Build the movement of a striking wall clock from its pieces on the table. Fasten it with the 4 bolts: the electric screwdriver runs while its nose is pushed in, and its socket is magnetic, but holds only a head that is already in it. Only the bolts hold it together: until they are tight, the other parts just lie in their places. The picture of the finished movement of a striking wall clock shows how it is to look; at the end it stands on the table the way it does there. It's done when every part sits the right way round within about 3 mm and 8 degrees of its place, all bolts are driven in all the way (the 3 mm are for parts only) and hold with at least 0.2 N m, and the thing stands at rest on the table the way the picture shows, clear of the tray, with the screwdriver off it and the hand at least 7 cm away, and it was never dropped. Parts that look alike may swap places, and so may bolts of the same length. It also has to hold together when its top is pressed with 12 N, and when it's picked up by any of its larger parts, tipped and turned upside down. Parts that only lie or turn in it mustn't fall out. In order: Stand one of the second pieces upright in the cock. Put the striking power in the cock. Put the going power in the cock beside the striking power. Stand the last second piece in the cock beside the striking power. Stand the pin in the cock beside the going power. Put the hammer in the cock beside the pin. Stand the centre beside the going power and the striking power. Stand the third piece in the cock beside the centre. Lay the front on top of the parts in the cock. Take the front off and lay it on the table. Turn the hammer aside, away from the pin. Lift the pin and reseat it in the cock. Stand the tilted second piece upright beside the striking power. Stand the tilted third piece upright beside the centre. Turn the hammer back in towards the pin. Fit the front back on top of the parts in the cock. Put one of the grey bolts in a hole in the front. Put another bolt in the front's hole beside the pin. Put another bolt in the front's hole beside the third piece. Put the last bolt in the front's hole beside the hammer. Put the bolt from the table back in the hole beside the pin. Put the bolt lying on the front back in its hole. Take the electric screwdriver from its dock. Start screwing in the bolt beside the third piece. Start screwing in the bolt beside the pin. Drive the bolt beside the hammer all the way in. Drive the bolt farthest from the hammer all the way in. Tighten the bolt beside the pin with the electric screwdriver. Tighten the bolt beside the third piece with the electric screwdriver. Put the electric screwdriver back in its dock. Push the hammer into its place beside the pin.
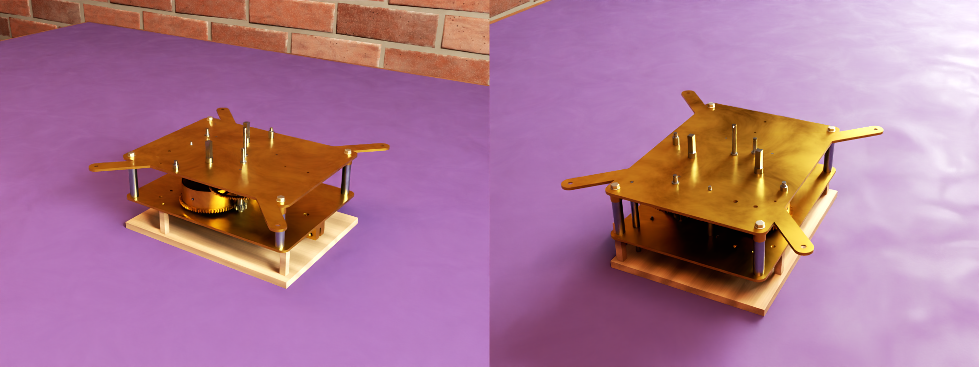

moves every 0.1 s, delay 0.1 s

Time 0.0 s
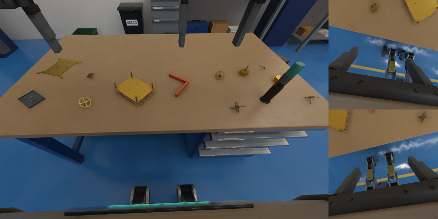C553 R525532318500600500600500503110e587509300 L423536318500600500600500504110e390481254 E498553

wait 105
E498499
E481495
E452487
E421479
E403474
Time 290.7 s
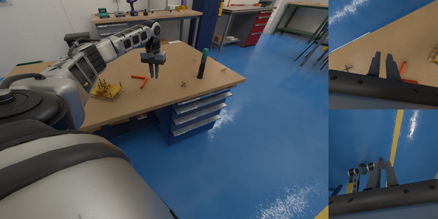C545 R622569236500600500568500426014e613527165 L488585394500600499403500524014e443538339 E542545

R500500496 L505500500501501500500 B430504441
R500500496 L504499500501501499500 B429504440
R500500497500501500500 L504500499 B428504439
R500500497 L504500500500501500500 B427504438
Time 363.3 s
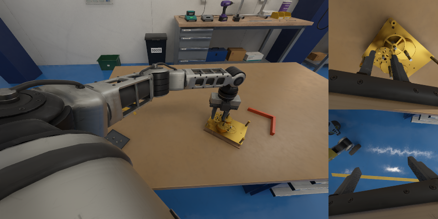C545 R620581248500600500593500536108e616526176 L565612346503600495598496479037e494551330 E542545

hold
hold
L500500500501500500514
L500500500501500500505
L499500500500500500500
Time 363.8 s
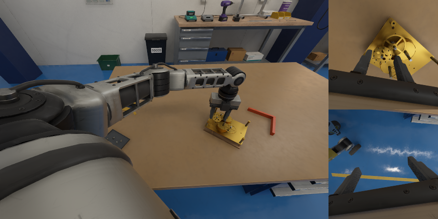C545 R620582248500600500593500536108e616526176 L565612346503600496598496479051e494551330 E542545

hold
L500500500
hold
hold
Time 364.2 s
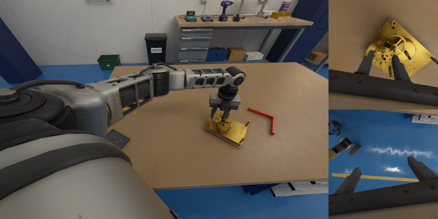C545 R620582248500600500593500536108e616526176 L565612346503600495598496479042e493551331 E542545

hold
hold
hold
hold
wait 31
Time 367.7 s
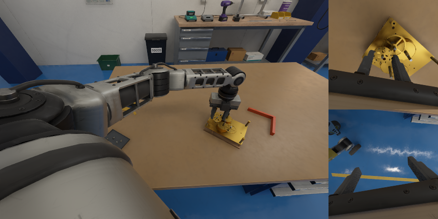C545 R620582248500600500593500536108e616526176 L565612346503600495598496479042e493551331 E542545

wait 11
L500500499
hold
hold
hold
hold
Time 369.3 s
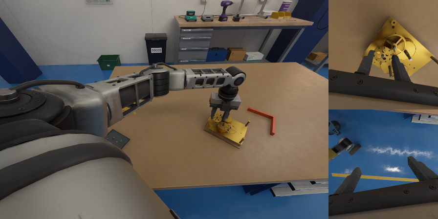C545 R620582248500600500593500536108e616526176 L565612346503600495598496479042e493551331 E542545

hold
hold
L500500500500500500497
hold
L500500500500500500497
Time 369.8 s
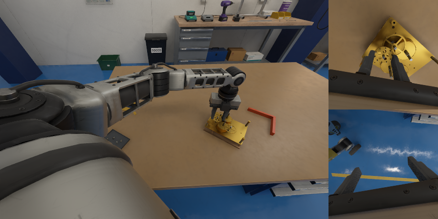C545 R620582248500600500593500536108e616526176 L565612346503600495598496479039e493551331 E542545

hold
L500500500500500500497
hold
L500500500500500500497
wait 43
L500500500500500500490
L500500500500500500490
L500500500500500500490
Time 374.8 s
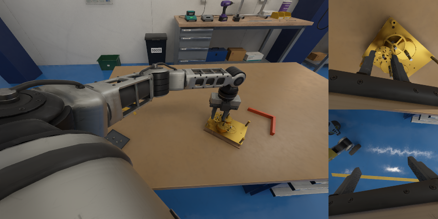C545 R620582248500600500593500536108e616526176 L565612346503600495598496479037e493551331 E542545

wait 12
L501500500498499501500
L502500500497499502500
L502500500498500501500
hold
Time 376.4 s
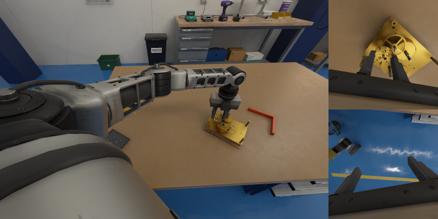C545 R620581248500600500593500536108e616526176 L565612346501600493598497480037e495551330 E542545

hold
L501500500
hold
L500500500
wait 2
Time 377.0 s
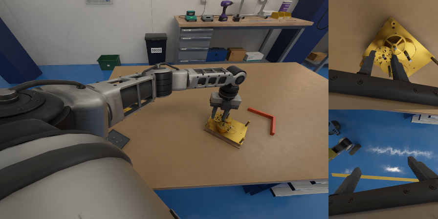C545 R620582248500600500593500536108e616526176 L565612346501600492598497479037e495551330 E542545

hold
hold
hold
L500501499
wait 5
L500501500
hold
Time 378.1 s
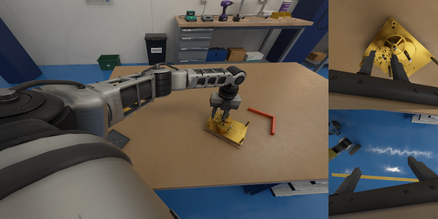C545 R620582248500600500593500536108e616526176 L565612346501600493598497479037e495551330 E542545

hold
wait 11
L500501500500500500514
L500501500500500500505
hold
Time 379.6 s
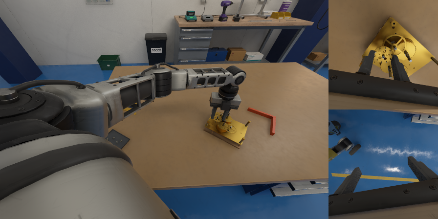C545 R620582248500600500593500536108e616526176 L565612346501600493598497479051e495551330 E542545

hold
hold
hold
hold
hold
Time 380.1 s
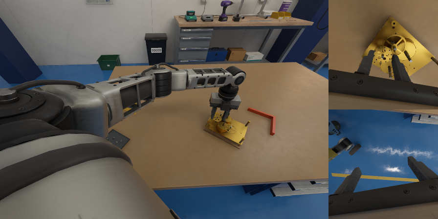C545 R620582248500600500593500536108e616526176 L565612346501600493598497479042e495551330 E542545

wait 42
L500499500
L500494501
L500487502
L500481501
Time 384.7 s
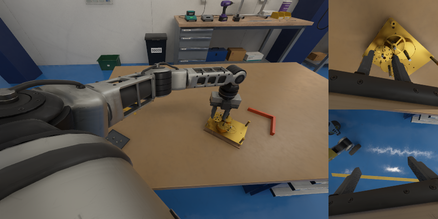C545 R620582248500600500593500536108e616526176 L565611346502600493598497479042e495551330 E542545

L500479500
L501475499e500486504
L501473498
L500481498
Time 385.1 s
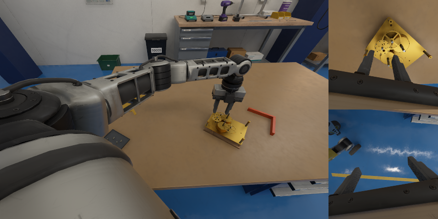C545 R620582248500600500593500536108e616526176 L565601346502600493598497479042e494546331 E542545

L499493499
hold
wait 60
R500499500 L501499500
Re500506500
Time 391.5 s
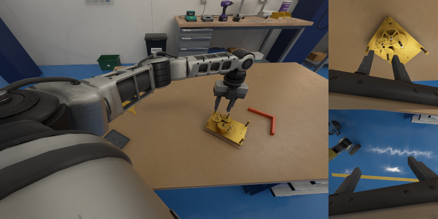C545 R620582248500600500593500536108e616526176 L565597346501600493598497479042e494544332 E542545

R500500500
Re500510500 Le500507502
R500500500 L499500500
hold
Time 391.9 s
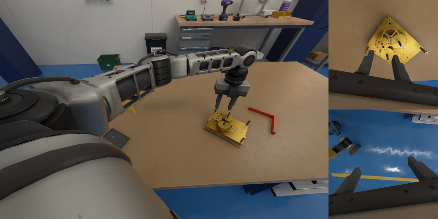C545 R620579248500600500593500536108e616526176 L565594346502600493598497479042e494543332 E542545

hold
hold
hold
hold
hold
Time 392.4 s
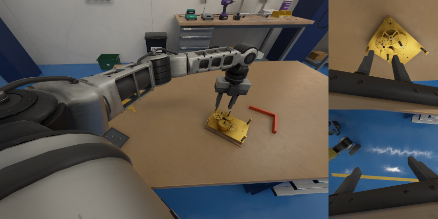C545 R620578248500600500593500536108e616525176 L565593346501600493598497479042e494542333 E542545

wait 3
R500499500
R501491500
R501481500
R501473500
R501468501
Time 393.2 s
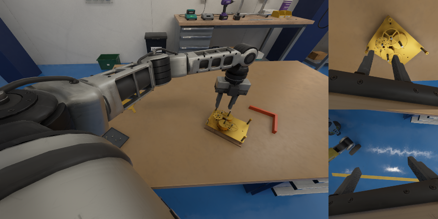C545 R620573248500600500593500536108e616524176 L565593346501600493598497479042e494542333 E542545

R501470501
R500477501
R500487500
R500495500
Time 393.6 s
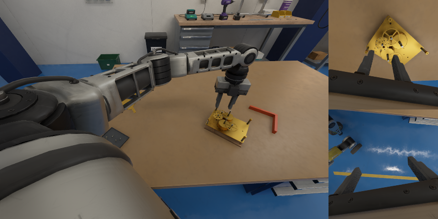C545 R620561248500600500593500536108e616521177 L565593346501600493598497479042e494542333 E542545

hold
hold
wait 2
R500500501 L500500501 B500500502
R499500503 L498500502500499500500 B500500507
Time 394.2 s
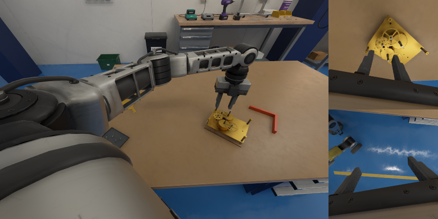C545 R620560248500600500593500536108e616520178 L565593346501600493598497479042e494542333 E542545

R498500506500499500500 L494500503500498500500 B500500513
R498500509500498500500 L491500505499498500500 B499500518
R498500510500497500500 L490500506499498500500 B499500523
R497500511500497500500 L489500506500498500500 B499500529
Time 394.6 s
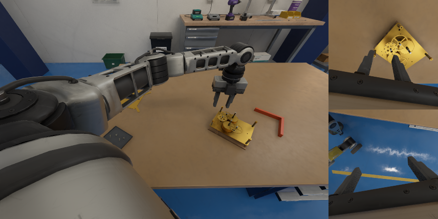C545 R620560251500600500593500538108e616520179 L562593348502600492598497482042e493542334 E542545

R497500511500497500500 L488501506500498500500 B500500535
R497500511 L488501506500497500500 B499500540
R497500511500498499500 L489500505500497500500 B499500544
R497500510500498499500 L490499504500498500500 B499500549
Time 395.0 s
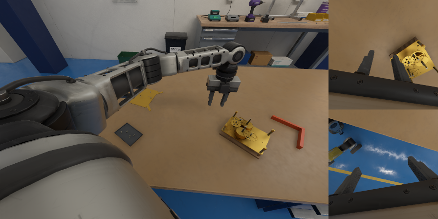C545 R618560255499600500591501541108e617520184 L558593350502600492599497485042e487543335 E542545

R497500509500498500500e500495508 L490500505500498500500 B499500554
R497500509500498500500 L490500505500498500500 B499500558
R497499509500498500500 L491500504500498500500 B499500562
R497500508500498500500 L491500504500498501500 B498500566
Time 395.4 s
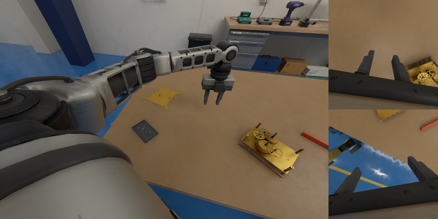C545 R617560260500600500590500544108e616518186 L553593352503600493599497489042e485544337 E542545

R498500508500498500500 L492501504500498501500 B498500569
R497500507500498500500 L492500503 B498500572
R498500506500498500500 L493500503500499500500 B499500575
R498500506 L493500502500498500500 B499500578
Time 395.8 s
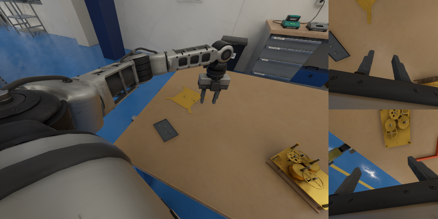C545 R616560263500600499588501547108e616518189 L549593354502600493600497491042e483544338 E542545

R498500506501499500500 L494500502 B498499580
R498500505 L494500502499499500500 B498499582
R498500503500499500500 L496499501 B498500583
R498500503 L497500502500499500500 B498500584
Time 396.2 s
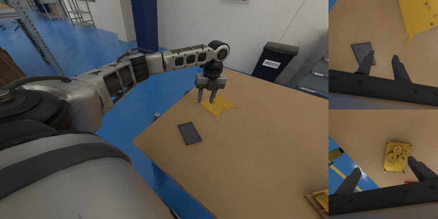C545 R615560265499600500588500548108e616518190 L547593355502600492600497493042e481544339 E542545

R498500503500499499500 L497500502 B498500585
L497500501 B498500585
R500500501 B498500585
B498500585
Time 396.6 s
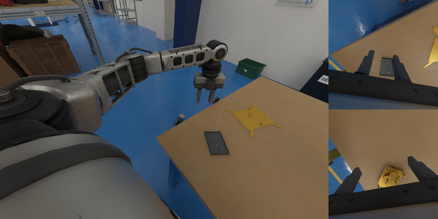C545 R615560266500600500587500549108e616518192 L546593355503600492600497494042e479544339 E542545

B498500584
R500500498 L502499499 B499500582
R501500497 L503499499 B499500581
R502500497500501500500 L504500499500501500500 B498500579
